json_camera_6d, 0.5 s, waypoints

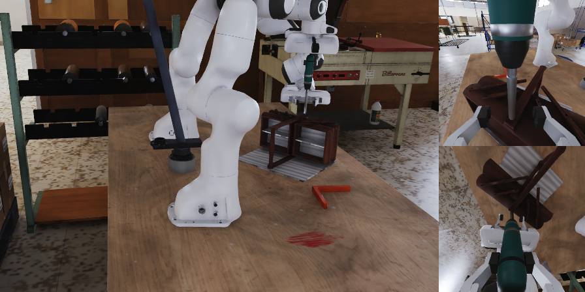R 348 -324 1769, -3 94 34, -100 -4 3, 31. L 346 -174 1846, -13 47 -87, -99 -7 11, 56. Camera 674, 3 -94 -34
{"right": {"position": [0.348, -0.324, 1.769], "rotation": [-0.040, 0.341, -0.939, -0.999, -0.040, 0.028], "gripper": 0.031}, "left": {"position": [0.346, -0.174, 1.846], "rotation": [0.008, -0.882, -0.471, -0.991, -0.070, 0.114], "gripper": 0.056}}

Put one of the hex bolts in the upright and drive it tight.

{"right": {"position": [0.348, -0.328, 1.769], "rotation": [-0.040, 0.341, -0.939, -0.999, -0.040, 0.028], "gripper": 0.000}, "left": {"position": [0.347, -0.173, 1.846], "rotation": [0.009, -0.882, -0.470, -0.991, -0.071, 0.114], "gripper": 0.056}}
